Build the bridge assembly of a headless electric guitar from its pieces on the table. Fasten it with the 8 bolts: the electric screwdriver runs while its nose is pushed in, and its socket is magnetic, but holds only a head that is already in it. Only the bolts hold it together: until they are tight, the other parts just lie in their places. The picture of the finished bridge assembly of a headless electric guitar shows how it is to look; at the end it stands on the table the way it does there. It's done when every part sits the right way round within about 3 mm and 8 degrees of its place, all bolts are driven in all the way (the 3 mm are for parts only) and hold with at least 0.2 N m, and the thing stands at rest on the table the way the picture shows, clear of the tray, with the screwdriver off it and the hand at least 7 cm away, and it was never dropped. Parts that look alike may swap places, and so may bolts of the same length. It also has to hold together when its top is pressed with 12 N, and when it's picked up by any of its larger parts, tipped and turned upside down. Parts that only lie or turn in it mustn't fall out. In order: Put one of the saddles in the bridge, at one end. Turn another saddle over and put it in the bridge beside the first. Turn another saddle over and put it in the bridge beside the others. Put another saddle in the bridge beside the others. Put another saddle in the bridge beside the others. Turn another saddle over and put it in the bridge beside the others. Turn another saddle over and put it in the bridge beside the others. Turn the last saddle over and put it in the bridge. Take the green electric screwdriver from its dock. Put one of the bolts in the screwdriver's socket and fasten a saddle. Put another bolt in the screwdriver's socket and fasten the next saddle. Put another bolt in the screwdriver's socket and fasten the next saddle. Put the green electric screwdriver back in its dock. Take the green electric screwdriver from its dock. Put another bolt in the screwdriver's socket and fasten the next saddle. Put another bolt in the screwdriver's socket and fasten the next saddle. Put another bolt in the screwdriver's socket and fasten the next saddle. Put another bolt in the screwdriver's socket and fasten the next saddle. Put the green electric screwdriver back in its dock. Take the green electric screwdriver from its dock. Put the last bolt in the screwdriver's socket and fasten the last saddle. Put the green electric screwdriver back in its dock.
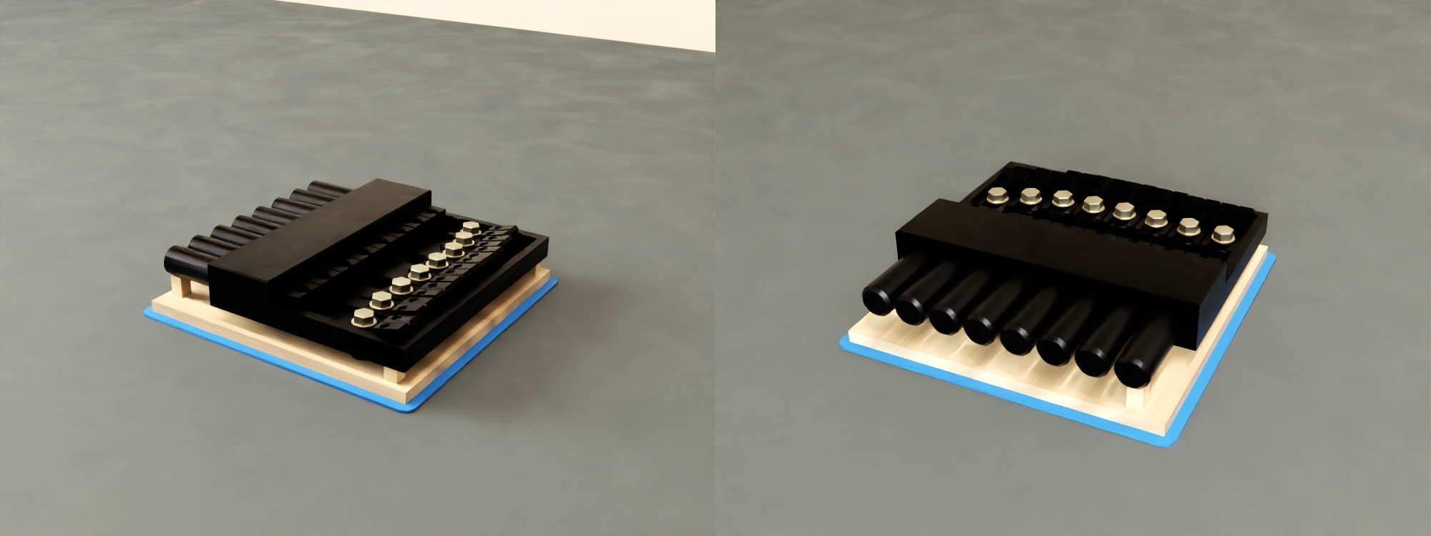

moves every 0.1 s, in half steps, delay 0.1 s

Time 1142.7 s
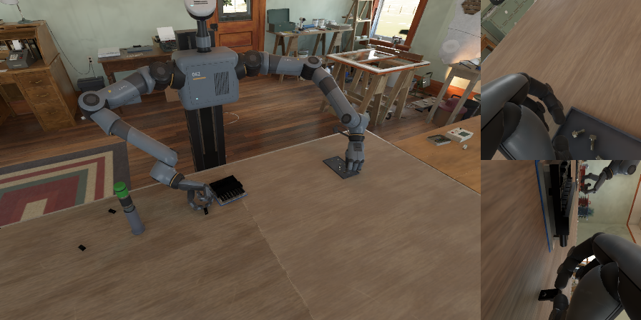C537 R463674406539561431591486538001t518533607i525555609m506545563r486543556e359592460 L619674460500600500514500599005t517469608i525439609m506456575r487460567e585586549

R497504507t500502499i500498499
Rt500499500i500501500
hold
Rt500498500i500502500
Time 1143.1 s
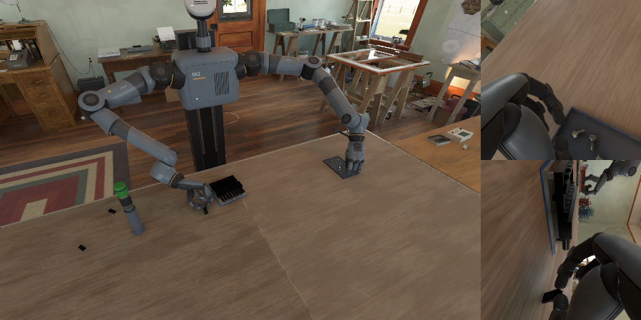C537 R462674407538561431591486538001t518533607i525555609m506545563r486543556e359592460 L619674460500600500514500599005t517469608i525439609m506456575r487460567e585586549

Rt500497500i500503500
Rt500495500i500505500
Rt500495501i501508500m500499505r500498504
Rt500497500m500498507r500497506
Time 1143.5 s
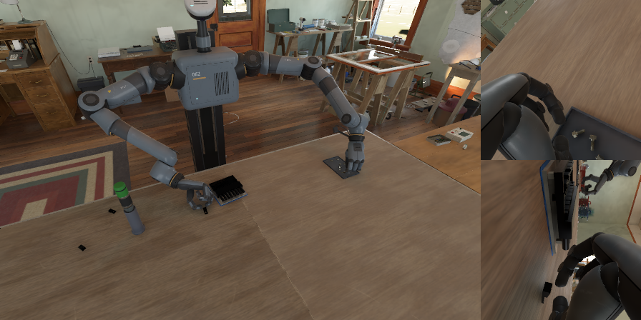C537 R462674407538561431591486538006t518530607i525559609m506545563r486543556e359592460 L619674460500600500514500599005t517469608i525439609m506456575r487460567e585586549

Rt500499500m500499508r500498507
Rm500500506r500499506
Rm500500505r500500504
Rm500500503r500500503
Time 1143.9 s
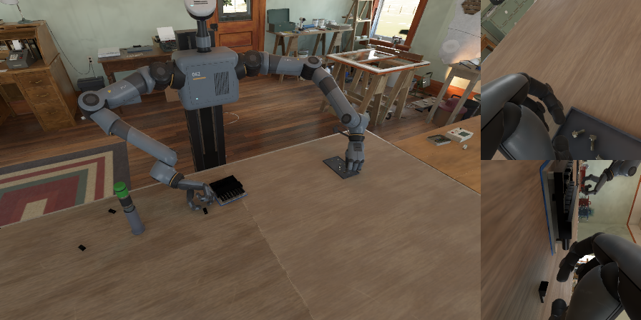C537 R462674407538561431591486538011t518527607i526565609m506544572r487540564e359592460 L619674460500600500514500599005t517469608i525439609m506456575r487460567e585586549

R500496500
R501488498
R501476498
R500468500
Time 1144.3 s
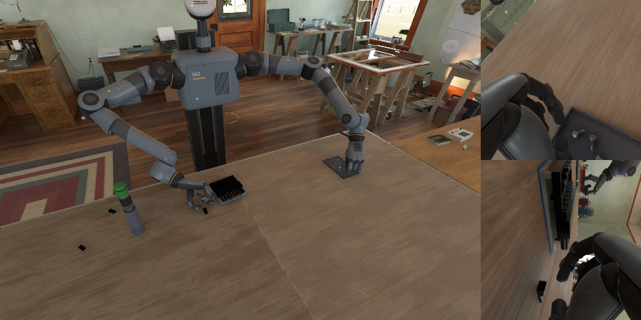C537 R462673407538561431591486538011t518527607i526565609m506543575r487540566e359591460 L619674460500600500514500599005t517469608i525439609m506456575r487460567e585586549

R499474502
hold
hold
hold
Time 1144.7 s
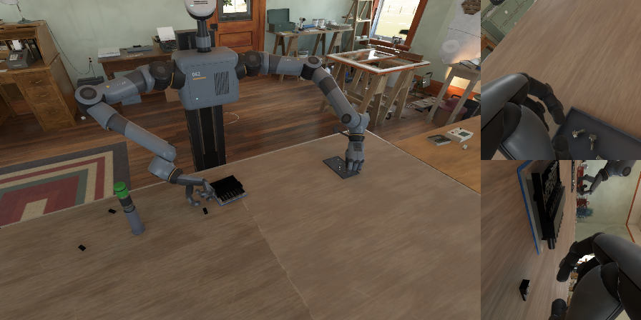C537 R462668407538561430591486538011t518527607i526565609m506544575r487540567e359586460 L619674460500600500514500599005t517469608i525439609m506456575r487460567e585586549

hold
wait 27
R500496500500496500500
R502486501504488502500
R502482501508484506500
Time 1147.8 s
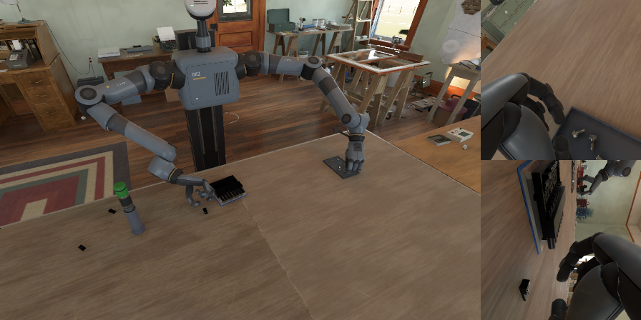C537 R462668407539561431591486539011t518527607i526565609m506544575r487540567e358587460 L619674460500600500514500599005t517469608i525439609m506456575r487460567e585586549

R496486498510482507500
R497488497510480507500
R497488497511476509500
R502484496513470510500
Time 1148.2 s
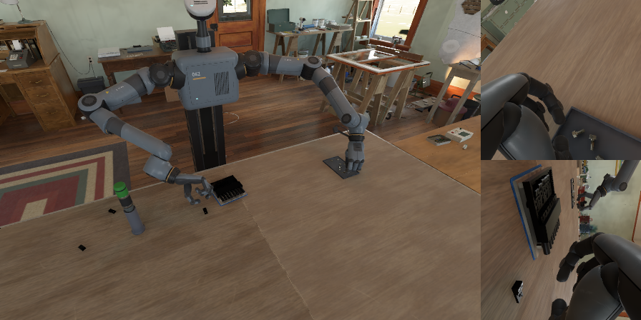C537 R462666407545567441586487550011t518527607i526565609m506544575r487540567e355598467 L619674460500600500514500599005t517469608i525439609m506456575r487460567e585586549

R501488498514468513500
R501492498513468515500
R501496498513468515500
R500498500512466516500
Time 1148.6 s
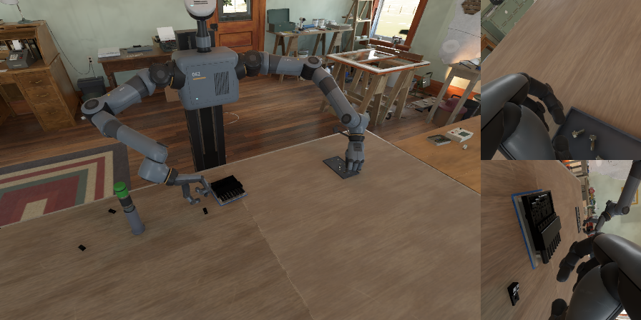C537 R461663407550576458574489567011t518527607i526565609m506544575r487540567e359600463 L619674460500600500514500599005t517469608i525439609m506456575r487460567e585586549

R501498498510466517500
R501498498510468517500
R503498499510468517500
R503498499507468518500
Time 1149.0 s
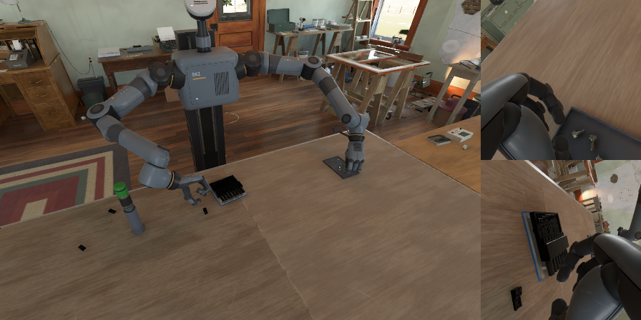C537 R461663407548585477556490582011t518527607i526565609m506544575r487540567e368602456 L619674460500600500514500599005t517469608i525439609m506456575r487460567e585586549

R503498499504468519500
R502498501504468519500
R502498501504468519500
R504498500503468519500e554488471
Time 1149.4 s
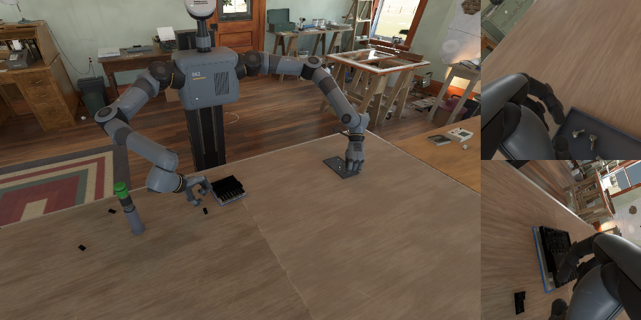C537 R461663408540591492536493593011t518527607i526565609m506544575r487540567e378602449 L619674460500600500514500599005t517469608i525439609m506456575r487460567e585586549

R504500500500468520500
R504500502499468522500e554482476
R504500502500468520500
R502500501498470519500
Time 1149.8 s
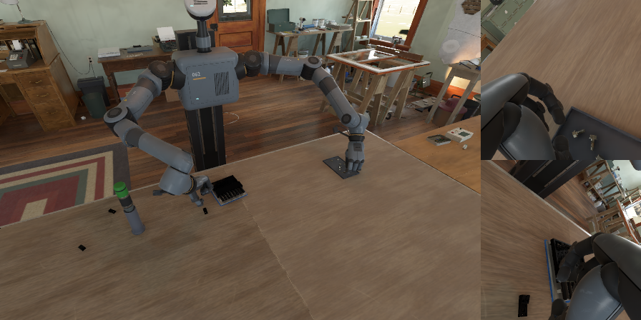C537 R461663408527596501514495599011t518527607i526565609m506544575r487540567e390600443 L619674460500600500514500599005t517469608i525439609m506456575r487460567e585586549

R503506503496468520500
R503512503496468520500
R505518502494468519500
R505524502492468518500
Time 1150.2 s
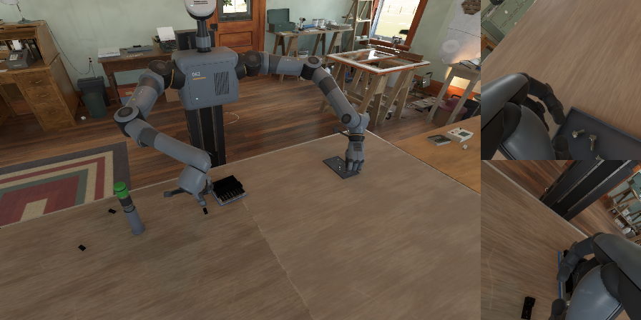C537 R461664408513599504491497600011t518527607i526565609m506544575r487540567e401599441 L619674460500600500514500599005t517469608i525439609m506456575r487460567e585586549

R504532502493472516500
R504536502494478513500
R501530503497486507500
R500516500e509498500
